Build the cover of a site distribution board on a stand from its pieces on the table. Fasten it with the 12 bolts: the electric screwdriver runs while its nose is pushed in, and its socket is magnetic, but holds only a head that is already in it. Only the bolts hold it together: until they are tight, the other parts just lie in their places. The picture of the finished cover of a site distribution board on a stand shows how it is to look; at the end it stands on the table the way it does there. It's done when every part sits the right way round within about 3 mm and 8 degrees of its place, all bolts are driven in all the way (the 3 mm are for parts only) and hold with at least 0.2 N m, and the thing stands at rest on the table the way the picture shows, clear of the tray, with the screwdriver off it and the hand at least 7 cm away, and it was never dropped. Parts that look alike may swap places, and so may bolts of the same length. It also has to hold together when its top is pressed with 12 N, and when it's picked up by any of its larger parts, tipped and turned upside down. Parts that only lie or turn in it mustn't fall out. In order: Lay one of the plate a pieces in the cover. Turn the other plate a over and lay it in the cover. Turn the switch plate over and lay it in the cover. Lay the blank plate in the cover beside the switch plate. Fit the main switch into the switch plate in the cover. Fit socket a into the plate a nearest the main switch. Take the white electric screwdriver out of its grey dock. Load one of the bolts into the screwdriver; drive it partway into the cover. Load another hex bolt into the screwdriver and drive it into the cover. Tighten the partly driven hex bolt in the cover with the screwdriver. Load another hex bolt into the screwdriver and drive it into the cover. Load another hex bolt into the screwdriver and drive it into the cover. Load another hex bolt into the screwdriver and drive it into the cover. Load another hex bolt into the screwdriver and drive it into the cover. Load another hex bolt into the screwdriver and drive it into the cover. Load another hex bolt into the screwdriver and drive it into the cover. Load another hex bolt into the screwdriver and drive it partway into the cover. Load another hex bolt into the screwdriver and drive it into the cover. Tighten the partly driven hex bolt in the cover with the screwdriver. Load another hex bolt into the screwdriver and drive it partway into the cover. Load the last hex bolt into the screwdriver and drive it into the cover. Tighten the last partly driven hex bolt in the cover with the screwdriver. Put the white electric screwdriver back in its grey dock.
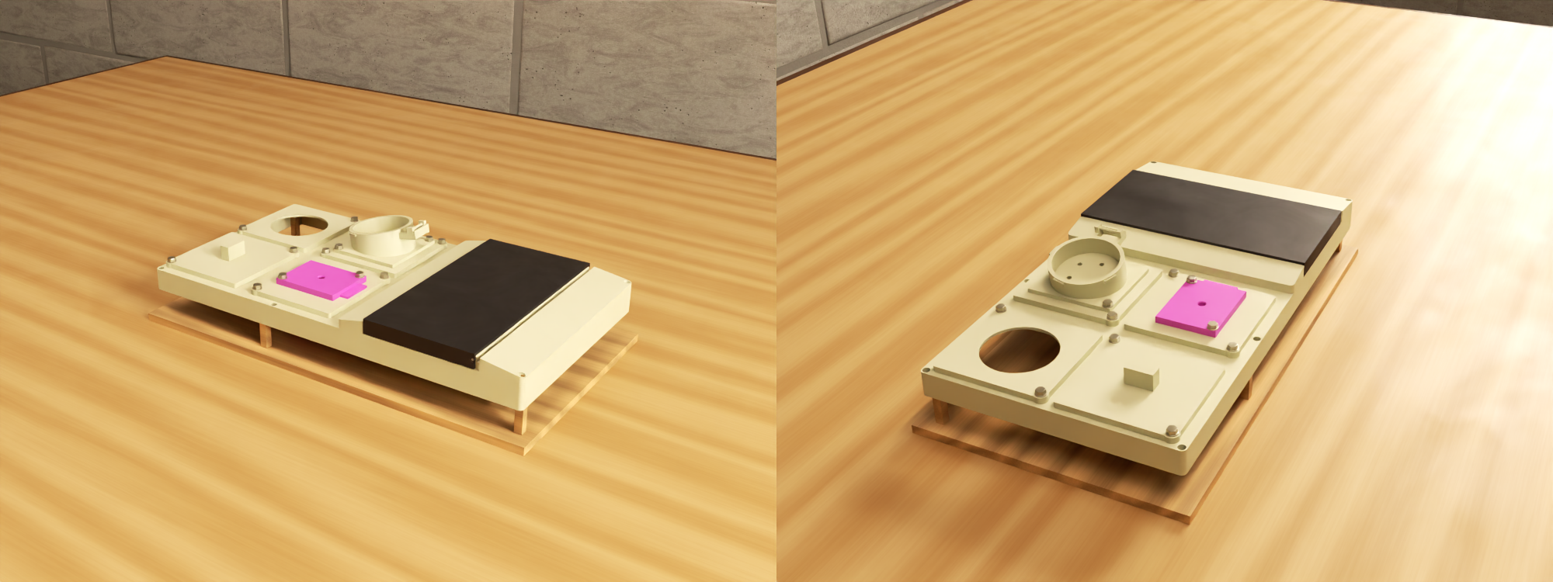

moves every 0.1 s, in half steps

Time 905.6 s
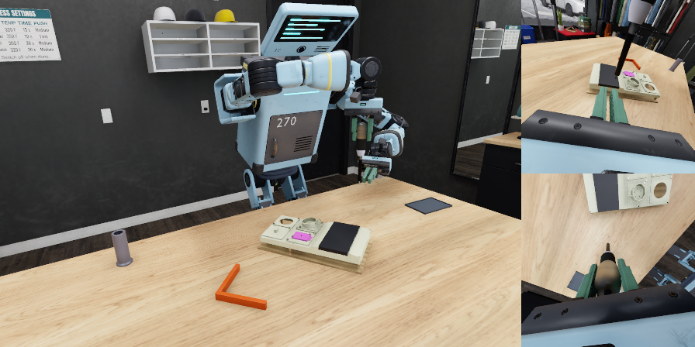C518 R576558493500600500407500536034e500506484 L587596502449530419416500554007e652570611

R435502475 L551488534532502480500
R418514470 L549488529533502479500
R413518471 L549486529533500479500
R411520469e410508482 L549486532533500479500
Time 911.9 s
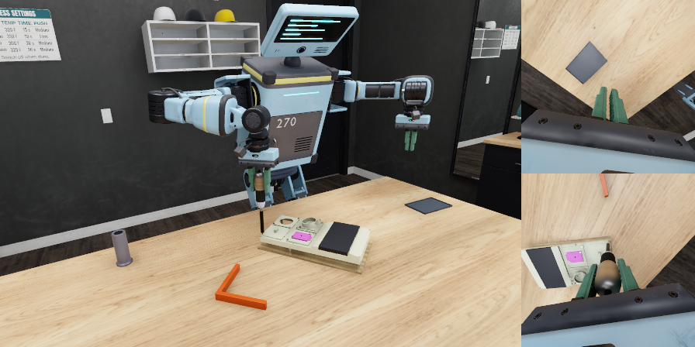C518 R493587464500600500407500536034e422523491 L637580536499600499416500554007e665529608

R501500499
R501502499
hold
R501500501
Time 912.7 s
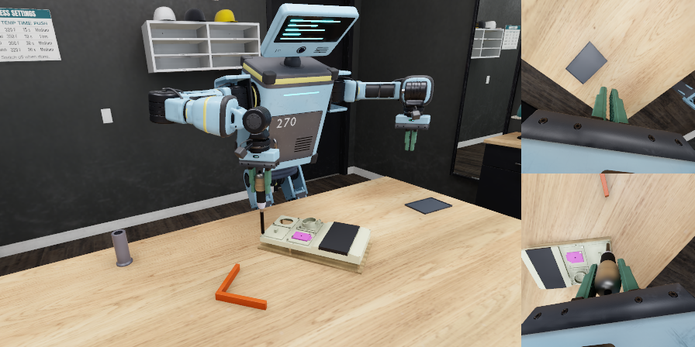C518 R494588464500600500407500536034e422523491 L637580536499600499416500554007e665529608

hold
R499500499
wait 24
R500504500
R500506500
R500510500
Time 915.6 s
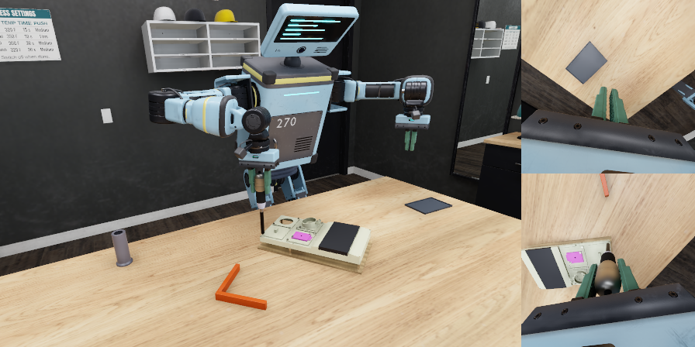C518 R494588464500600500407500536034e422524491 L637580536499600499416500554007e665529608

R499512501
hold
R500508500
hold
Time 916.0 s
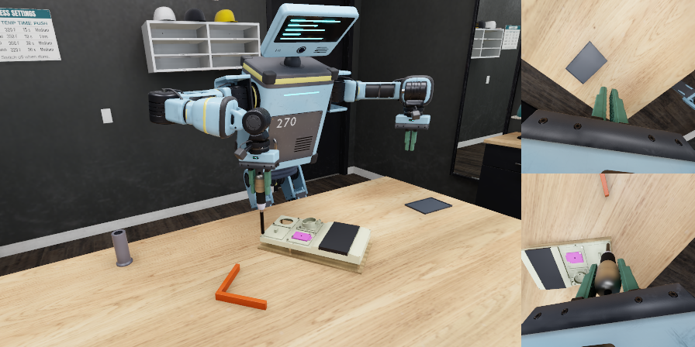C518 R494589464500600500407500536034e422524491 L637580536499600499416500554007e665529608

hold
hold
R500508500
R499508499
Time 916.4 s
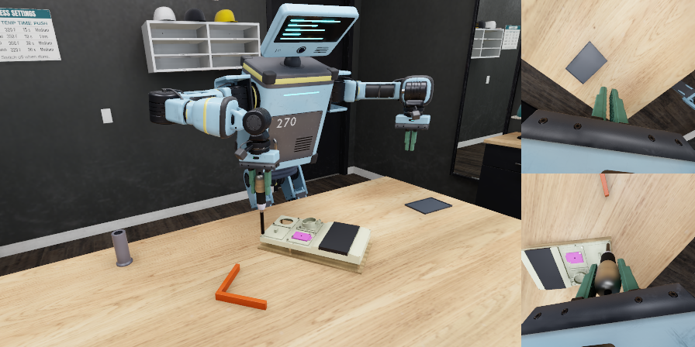C518 R494589464500600500407500536034e422524491 L637580536499600499416500554007e665529608

hold
hold
R499508501
hold
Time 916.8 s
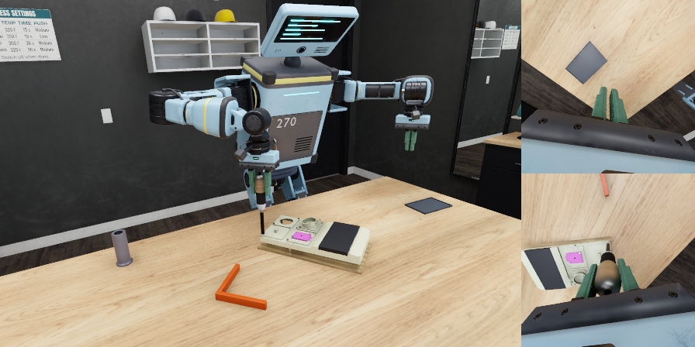C518 R494589464500600500407500536034e422524491 L637580536499600499416500554007e665529608

hold
hold
R500506500
hold
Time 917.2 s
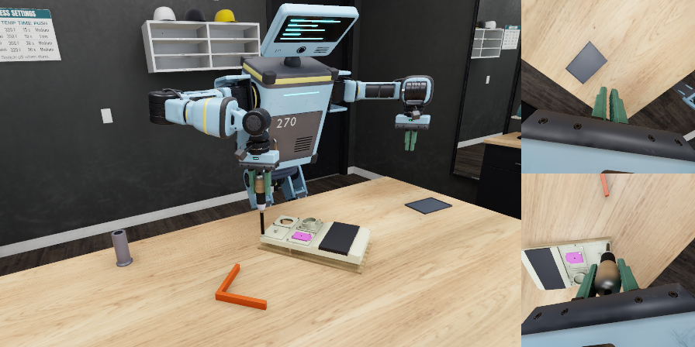C518 R494589464500600500407500536034e422524491 L637580536499600499416500554007e665529608

R500508500
hold
hold
hold
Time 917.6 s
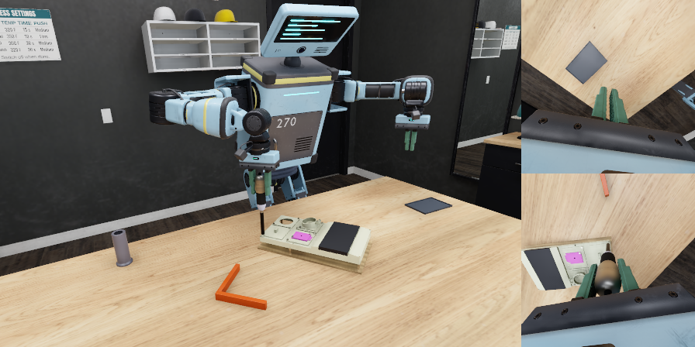C518 R494589464500600500407500536034e422524491 L637580536499600499416500554007e665529608

R499508499
hold
hold
R497508500
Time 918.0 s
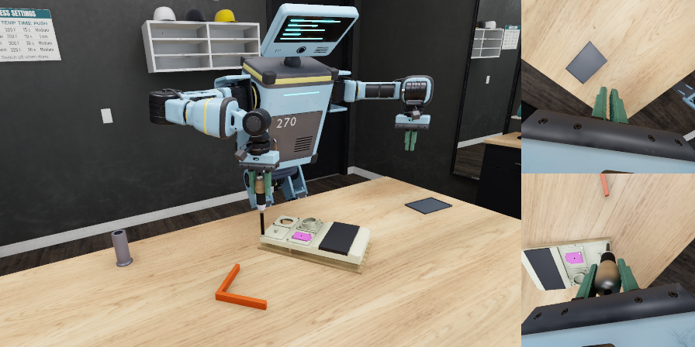C518 R494589464500600500407500536034e422524491 L637580536499600499416500554007e665529608

hold
hold
R500508500500500500500
hold
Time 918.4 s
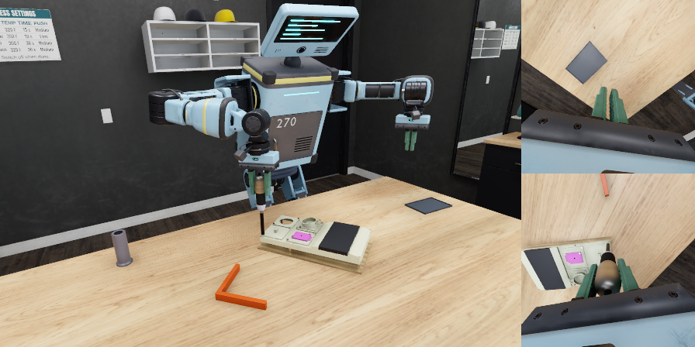C518 R493590464500600500407500536034e422524491 L637580536499600499416500554007e665529608

R500508500
hold
hold
hold
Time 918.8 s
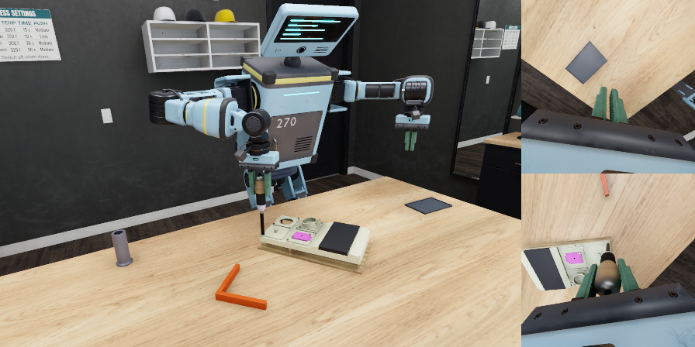C518 R494590464500600500406500535034e422524491 L637580536499600499416500554007e665529608

hold
hold
hold
hold
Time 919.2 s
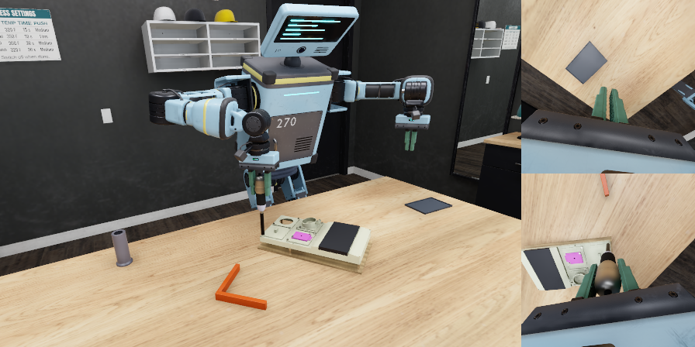C518 R494590464500600500407500536034e422524491 L637580536499600499416500554007e665529608

hold
hold
hold
hold
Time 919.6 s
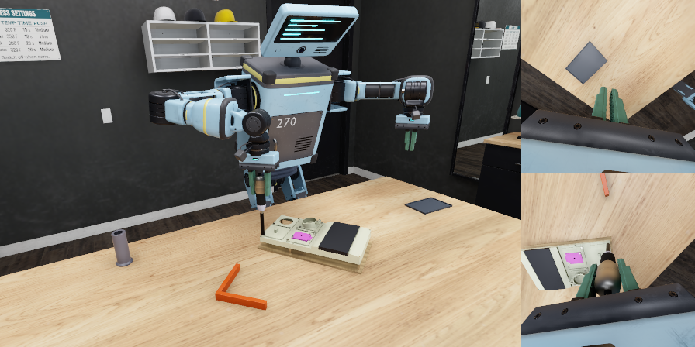C518 R494590464500600500407500536034e422524491 L637580536499600499416500554007e665529608

R501504501
R504498501
R510498504497500506500
R519500506496500513500
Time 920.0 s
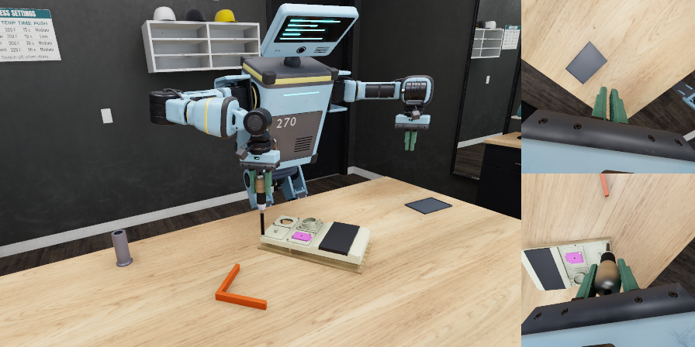C518 R494589465498600499407498536034e423524490 L637580536499600499416500554007e665529608

R527504509494500519500
R531504510492500523500
R531504510492500523500e568488468
R531506510492500523500
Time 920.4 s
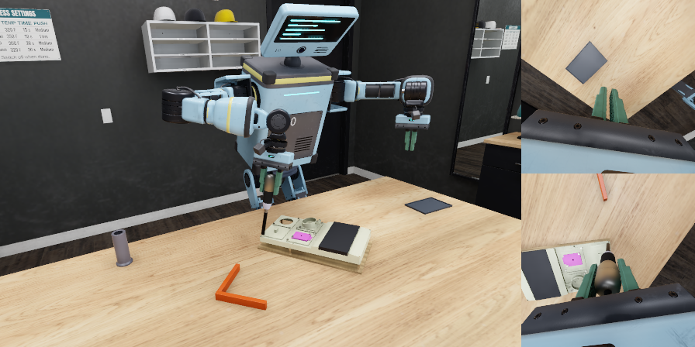C518 R500590467481598494408484536034e436522483 L637579536500600499416500554007e665529608

R533508512491500524500
R533510512491500524500
R531510510492500523500
R530512509494500521500
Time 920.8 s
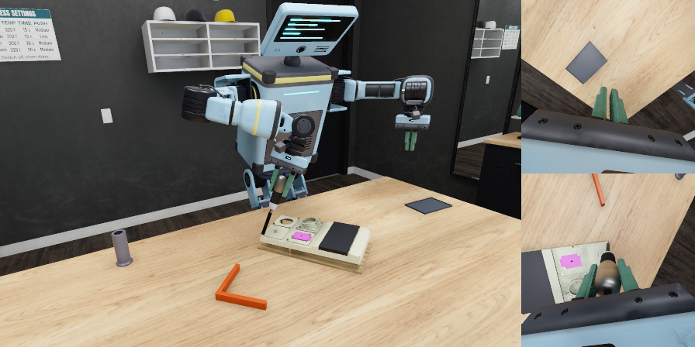C518 R507592469462591487413469538034e453522478 L637580536500600499416500554007e665529608

R527512509492500520500
R523512508492500520500e570498492
R519508506495500514500e556488495
R513500504497500509500e537484499
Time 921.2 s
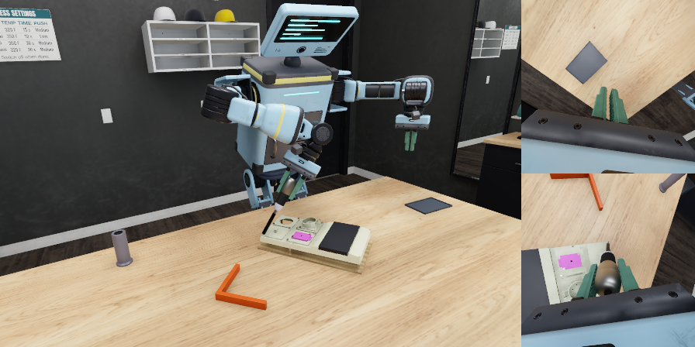C518 R512594470448584483419458540034e468522476 L637580536499600499416500554007e665529608

R507484501
R504466501501500496500
R504456501505500486500
R507456501509500476500
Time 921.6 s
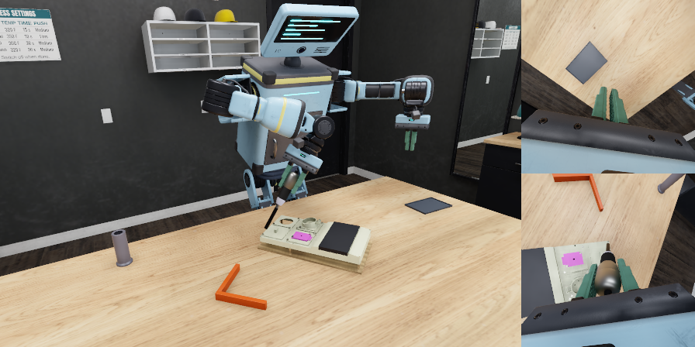C518 R513588471452586484417461539034e467517476 L637579536499600499416500554007e665529608

R506466503512500467500
R506478503511500464500e432490511
R504484501511500464500
R504486501513498466500
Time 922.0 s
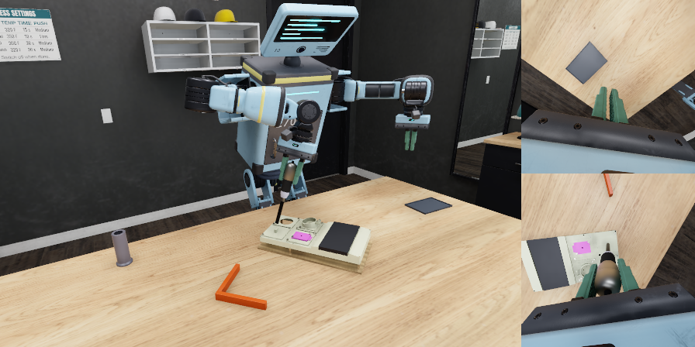C518 R515582471476597491409480537034e452515478 L637579536500600499416500554007e665529608

R503496503513498466500
R503502500512500467500
R501514501509500476500
R501528501504500487500
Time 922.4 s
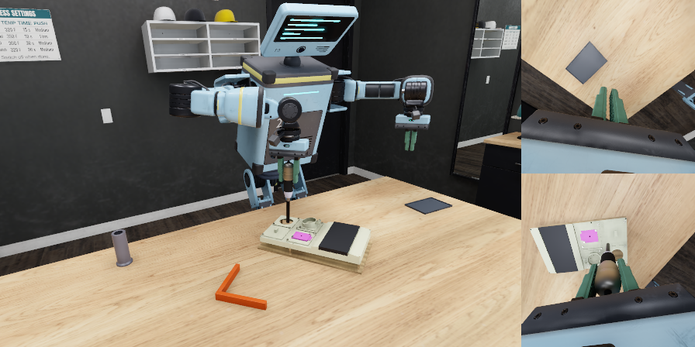C518 R515583471498600500406499535034e440519481 L637580536499600499416500554007e665529608

R501528501
hold
R500502500
hold
R499500501500502500500
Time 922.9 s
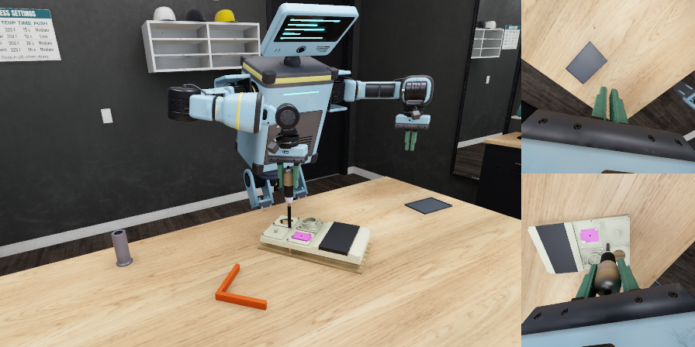C518 R515587471500600500406500535034e440521482 L637579536499600499416500554007e665529608

R500500503500506500500
R501502501500514500500
R501502499500520500500
R501502499500528500500
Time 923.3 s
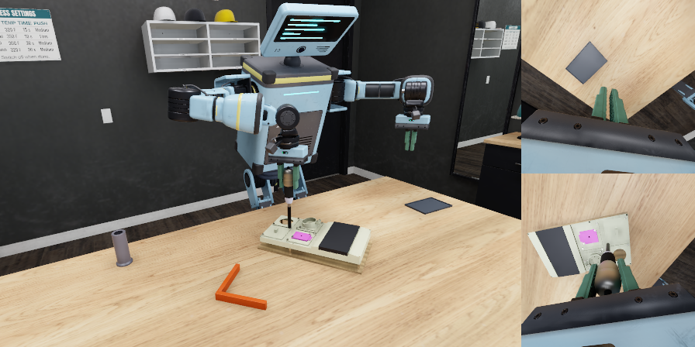C518 R515588472500600500410500544034e440521482 L637580536499600499416500554007e665529608

R501502499500534500500
R500502500500536500500
R500502500499536499500
R500502500499528499500
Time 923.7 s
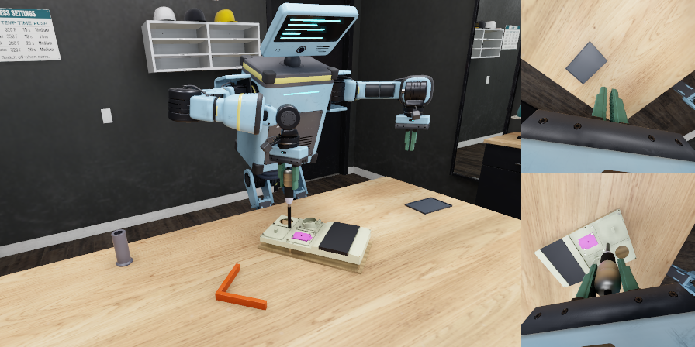C518 R516588472500600500425500566034e440522481 L637580536499600499416500554007e665529608

R500502500500514500500
hold
hold
hold
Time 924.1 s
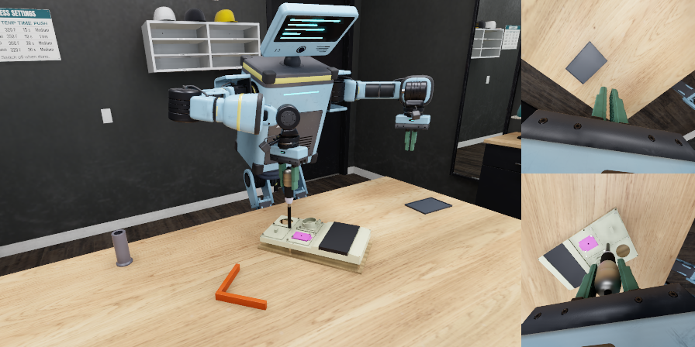C518 R516588472500600500429500570034e440522481 L637580536499600499416500554007e665529608

hold
hold
hold
hold
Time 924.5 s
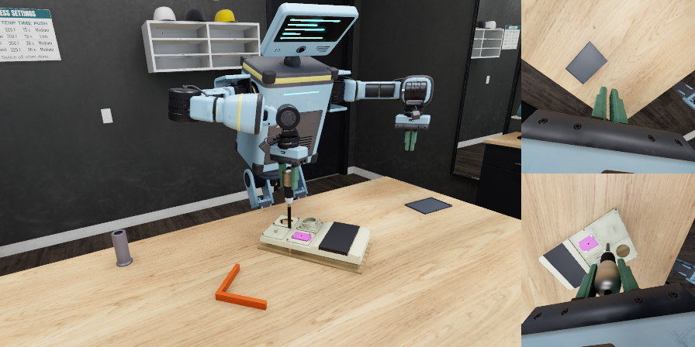C518 R516588472500600500429500570034e440522481 L637580536499600499416500554007e665529608

hold
hold
hold
hold
